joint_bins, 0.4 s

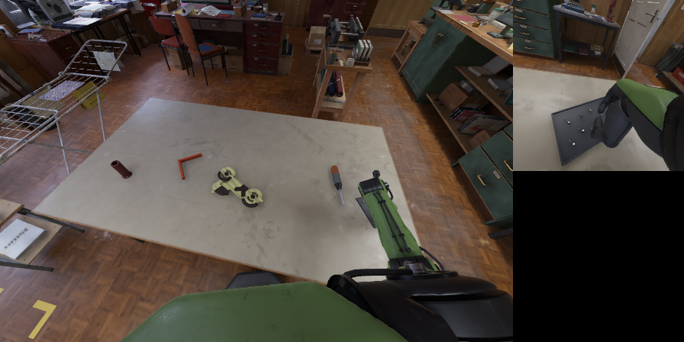R joints 5 38 75 -89 129, 387 -563 799, 25 -16 -95, -63 -77 -3, 3, tips 17 34 106, 18 60 108, 6 43 75, -10 41 66. Torso joints 764. Base. Head -5 54. Camera 123 -7 1510, 59 -5 -81, -9 -100 0

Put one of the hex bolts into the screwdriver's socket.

143 120 112 88 140 8 128 128 128 128 128 128 128 128 128 128 128 128 128 128 128 128 128 128
